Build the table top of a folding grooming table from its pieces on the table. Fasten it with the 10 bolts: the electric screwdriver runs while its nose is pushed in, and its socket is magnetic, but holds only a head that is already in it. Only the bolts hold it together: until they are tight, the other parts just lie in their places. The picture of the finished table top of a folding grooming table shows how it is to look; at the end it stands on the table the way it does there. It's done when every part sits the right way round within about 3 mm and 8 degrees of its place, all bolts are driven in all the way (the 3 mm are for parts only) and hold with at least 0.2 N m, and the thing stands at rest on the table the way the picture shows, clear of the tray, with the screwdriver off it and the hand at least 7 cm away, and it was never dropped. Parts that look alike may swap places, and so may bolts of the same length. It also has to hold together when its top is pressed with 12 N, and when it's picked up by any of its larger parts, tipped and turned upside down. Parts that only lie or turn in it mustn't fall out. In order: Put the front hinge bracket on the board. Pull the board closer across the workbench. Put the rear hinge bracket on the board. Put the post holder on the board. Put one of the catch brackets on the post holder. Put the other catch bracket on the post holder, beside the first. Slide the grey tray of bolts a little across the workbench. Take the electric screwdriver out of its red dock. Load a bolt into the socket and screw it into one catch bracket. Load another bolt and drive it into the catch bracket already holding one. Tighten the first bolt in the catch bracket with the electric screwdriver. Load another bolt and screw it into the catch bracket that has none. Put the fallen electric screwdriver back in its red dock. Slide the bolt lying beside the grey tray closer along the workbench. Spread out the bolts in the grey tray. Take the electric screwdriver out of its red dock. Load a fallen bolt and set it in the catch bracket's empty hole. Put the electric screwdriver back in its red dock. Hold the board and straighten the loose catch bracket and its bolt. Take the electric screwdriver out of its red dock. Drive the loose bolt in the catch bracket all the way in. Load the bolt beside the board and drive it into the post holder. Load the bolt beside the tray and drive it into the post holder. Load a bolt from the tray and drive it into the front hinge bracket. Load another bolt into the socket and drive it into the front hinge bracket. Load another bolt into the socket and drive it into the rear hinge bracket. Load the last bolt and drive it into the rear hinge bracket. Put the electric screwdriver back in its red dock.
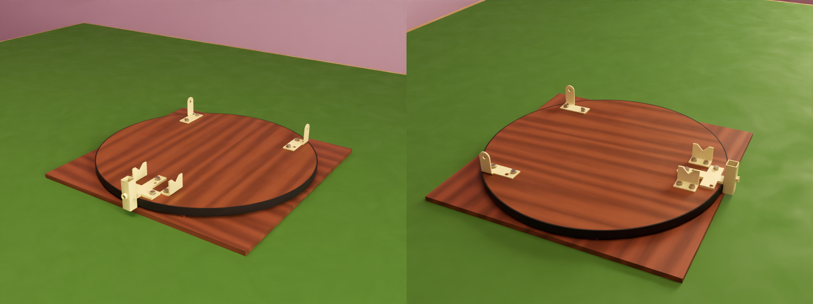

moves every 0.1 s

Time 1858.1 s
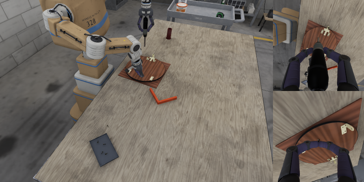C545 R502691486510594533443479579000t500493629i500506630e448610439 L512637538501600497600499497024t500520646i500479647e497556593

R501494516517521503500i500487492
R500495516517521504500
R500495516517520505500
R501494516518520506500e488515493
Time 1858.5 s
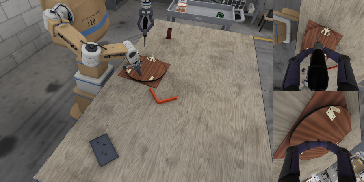C545 R503689493518584551472455585000t500493630i500506630e442617434 L512637538501600497600499497024t500520646i500479647e497556593

R500494516518520507500
R499494515519521508500
R500494516519521508500
R500495516519519509500
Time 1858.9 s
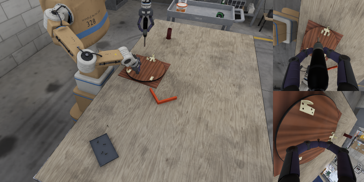C545 R504687500527571565504432573000t500493630i500506630e435625431 L512637538501600497600499497024t500520646i500479647e497556593

R500495517520519510500
R500494517521519511500
R499494516521519511500
R499495516521519511500
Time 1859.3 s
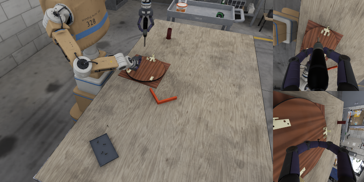C545 R504684508538553576539416539000t500493630i500506630e428635432 L512637538501600497600499497024t500520646i500479647e497556593

R500495516521518512500
R500495517522517513500
R500495517522516512500
R500495518523516512500
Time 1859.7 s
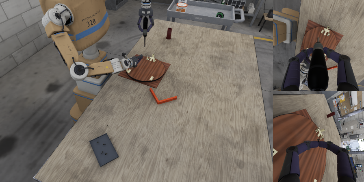C545 R505682515549536580560420499000t500493630i500506630e421646436 L512637538501600497600499497024t500520646i500479647e497556593

R500495517523516513500
R500495517523515513500
R500495518523514512500
R500495518524514513500
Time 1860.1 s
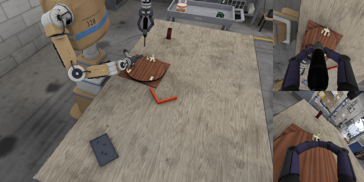C545 R505681522560520577570442460000t500493630i500506630e413656444 L512637538501600497600499497024t500520646i500479647e497556593

R500495517525514513500e484519524
R500495517525513512500
R501495517524512512500 L499498501
R503495517523511511500
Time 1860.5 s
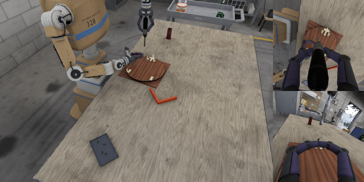C545 R506679529572505569568477431000t500493630i500506630e406664456 L512637538501600497600499497024t500520646i500479647e497556593

R504496518521510509500
R508497517515508506500
R512497517509505504500
R512497515505502503500
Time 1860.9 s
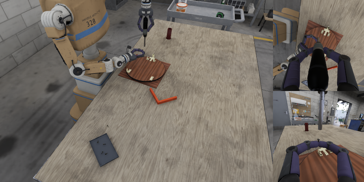C545 R511678537578499562562499422000t500493630i500506630e404667469 L512637538501600497600499497024t500520646i500479647e497556593

R510498510502501501500
R506499505
R502498502
R499498500500500500500
hold
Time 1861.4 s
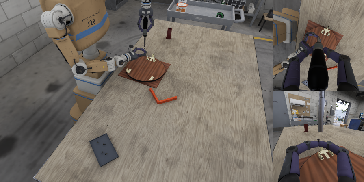C545 R513678539579499562562500421000t500493630i500506630e407667472 L512637538501600497600499497024t500520646i500479647e497556593

hold
hold
hold
hold
hold
hold
hold
hold
hold
hold
hold
hold
hold
hold
hold
Lt500476489
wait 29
R499497501500501500500
R499493500500504500500
R499490499500507500500
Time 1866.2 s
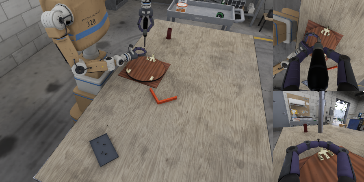C545 R513677538580499560560500420000t500493630i500506630e406667473 L512637538501600497600499497024t500520646i500479647e497556593

R499490499500508500500i500488491
R499491499500507500500
R499492500
R499494500
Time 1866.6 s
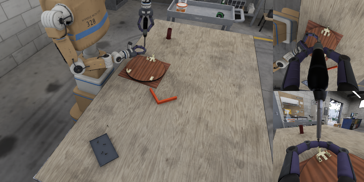C545 R513673538585499552552500415000t500493630i500506630e403668476 L512637538501600497600499497024t500520646i500479647e497556593

R499495500
R499496501500502499500
R498497502500508499500
R498498502500508500500
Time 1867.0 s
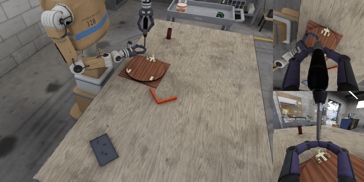C545 R513672538588499548548500412000t500493630i500506630e401669479 L512637538501600497600499498024t500520646i500479646e497556593

R498498500500499500500
R498499499500490500500
R499499498500486500500
R499499499500489500500
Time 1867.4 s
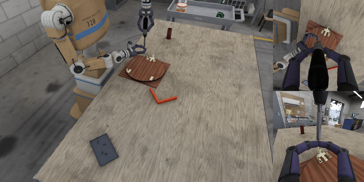C545 R513672538584499554554500416000t500493630i500506630e404668474 L512637538501600497600499497024t500520646i500479647e497556592

R499499500500501500500i500488492
R499499501500508500500 Li500536481
R498498502500506500500
hold
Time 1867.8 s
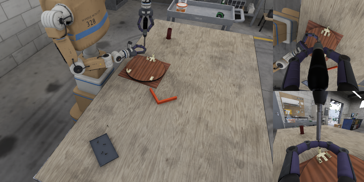C545 R513672538585499553553500415000t500493630i500506630e402669477 L512637538501600497600499497023t500520646i500479646e497556593

R499500500
hold
hold
hold
hold
R499499500
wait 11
R499498500
Rt500504497i500493496
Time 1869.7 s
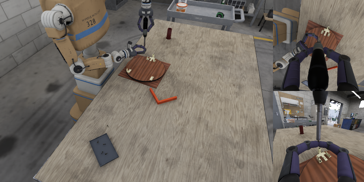C545 R513672538585499552552500415000t500493630i500506630e402669477 L512637538501600497600499497024t500520646i500479646e497556592

Rt500501500i500499500
Rt500498500i500502500
Rt500496500i500504500
Rt500491500i500510500
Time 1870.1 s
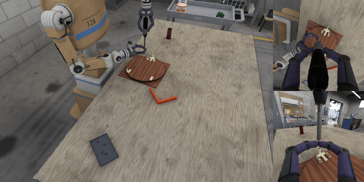C545 R513672538585499552552500415001t500490630i500508630e402669477 L512637538501600497600499497023t500520646i500479646e497556593

hold
hold
hold
hold
hold
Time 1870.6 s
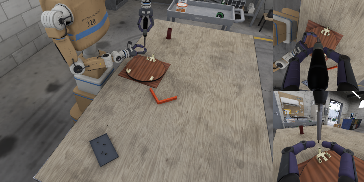C545 R513672538585499552552500415015t500484630i500516631e402669477 L512637538501600497600499497023t500520646i500479646e497556593

hold
hold
hold
hold
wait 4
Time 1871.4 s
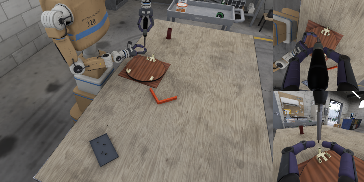C545 R513672538585499552552500415015t500484630i500516631e402669477 L512637538501600497600499497023t500520646i500479646e497556593

hold
hold
hold
hold
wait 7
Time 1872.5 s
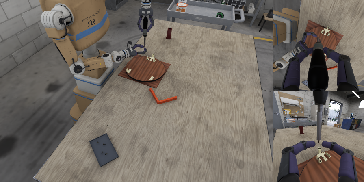C545 R513672538585499552552500415015t500484630i500516631e402669477 L512637538501600497600499497023t500520646i500479646e497556593

hold
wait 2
R498499500
R495499498
R491499494 L499499501
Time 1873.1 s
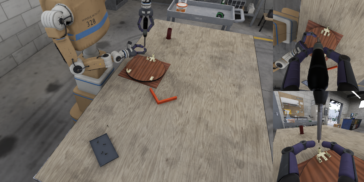C545 R512672537585499552552500415015t500484630i500516631e402669476 L512637538501600497600499497023t500520646i500479646e497556593

R486499488498500500500 L500501501500498500500
R482499482496500501500t500503500i500497500e486500479 L502504501500496500500
R480501473493500502500t500503499i500497499 L506509502500493499500
R480503466489499502500t500506497i500492496 L509515504500490499500
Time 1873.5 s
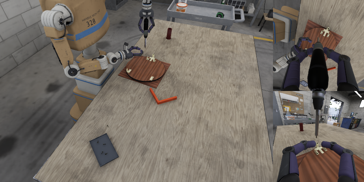C545 R507672531585502552552497415013t500485630i500515631e395669468 L514639538501600497600499502023t500520646i500479646e499558593

R481504461485498503500t500508496i500489494 L512521506501487500500
R482505457482498504500i500490495 L514526508501484500500
R483506455480497505500t500497502i500504503 L515527509500483500500
R484506454480496505500 L514525509500484500500
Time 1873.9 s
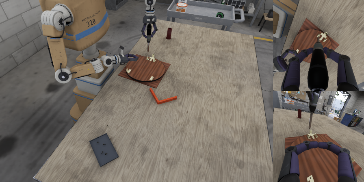C545 R498676510583522551556477420000t500491627i500506627e389664450 L520651541501600498597499526023t500520646i500479646e503566593

R485506454481495505500i500506504 L511519507500488499500
R484506453481494505500 L508514506500491499500
R485506451480494505500 L504507504499494499500t500477489
R486506452480493506500 L501501502
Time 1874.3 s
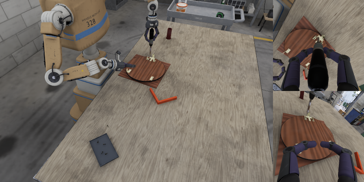C545 R491680490577542548564459434008t500487630i500512630e387652431 L525658544502600498592499540023t500520646i500479646e506571594

R486506453481492507500
R486506453482492507500
R485507452482491507500
R485507453482490507500
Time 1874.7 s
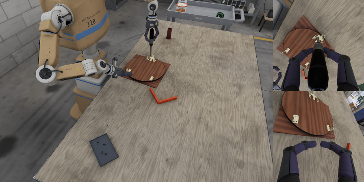C545 R485683469566562542574450455008t500487630i500512631e387638419 L525658543503600498592498540023t500520646i500479646e506571595

R484506454483489507500
R484505455483489508500
R485505456484489508500
R485506455484488509500
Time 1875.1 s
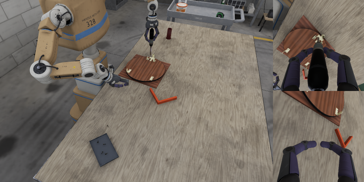C545 R479687448553578534585450482008t500487630i500512631e389628413 L525658543503600498592498540023t500520646i500479646e506571595

R485507455485488509500
R485507454486488509500
R486507454486487509500
R487507455486486510500e522486497
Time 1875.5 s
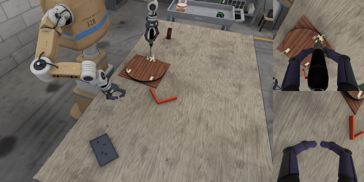C545 R472691426537590525591460509008t500487630i500512631e393622411 L525658543503600498592498540023t500520646i500479646e506571595

R486508455487486511500e525482496
R485508453487486511500e526480497 Le498499495
R485507454488486511500e528482500
R485506455489486511500
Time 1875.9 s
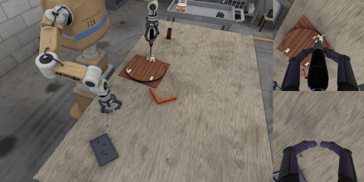C545 R467695408520597515592476531008t500487630i500512631e403614410 L525658543503600498592498540023t500520646i500479646e506571595

R487506458490487510500
R488505463491488510500 L499499502500500501500
R491503472492490508500
R495502482494493506500
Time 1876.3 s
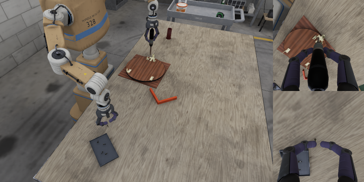C545 R461698388503600504586495551008t500487630i500512631e415612413 L525659543502600498592499540023t500520646i500479646e506571595

R497500492 L499497501
hold
R499499501
hold
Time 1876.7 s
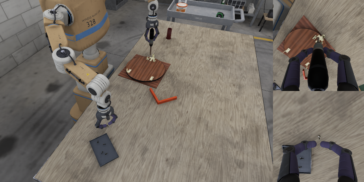C545 R460699385500600502584499554008t500487630i500512631e418612414 L525658543502600498592499540023t500520646i500479646e506571594

hold
hold
hold
hold
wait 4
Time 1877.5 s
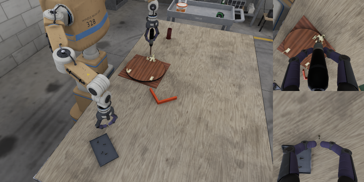C545 R460699385500600502584499554008t500487630i500512631e418612414 L525658543502600498592499540023t500520646i500479646e506571594

hold
hold
hold
hold
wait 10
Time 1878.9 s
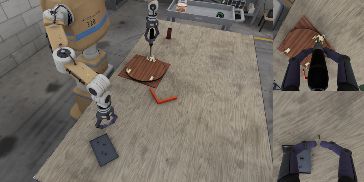C545 R460699385500600502584499554008t500487630i500512631e418612414 L525658543502600498592499540023t500520646i500479646e506571594

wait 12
Lt500477490
hold
hold
hold
hold
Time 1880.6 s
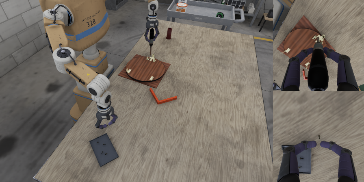C545 R460699385500600502584499554008t500487630i500512631e418612414 L525658543502600498592499540024t500520646i500479646e506571594

hold
hold
hold
hold
hold
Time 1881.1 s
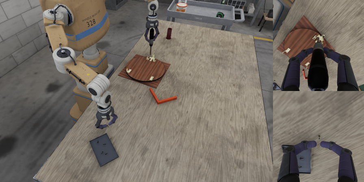C545 R460699385500600502584499554008t500487630i500512631e418612414 L525658543502600498592499540024t500520646i500479646e506571594

hold
hold
hold
hold
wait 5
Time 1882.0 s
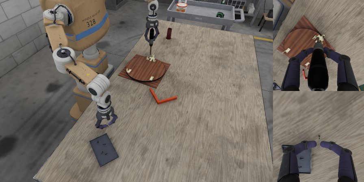C545 R460699385500600502584499554008t500487630i500512631e418612414 L525658543502600498592499540024t500520646i500479646e506571594

hold
hold
hold
hold
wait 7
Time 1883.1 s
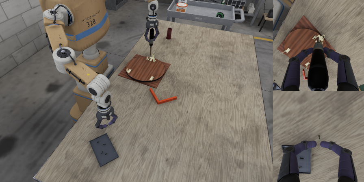C545 R460699385500600502584499554008t500487630i500512631e418612414 L525658543502600498592499540024t500520646i500479646e506571594

hold
hold
hold
hold
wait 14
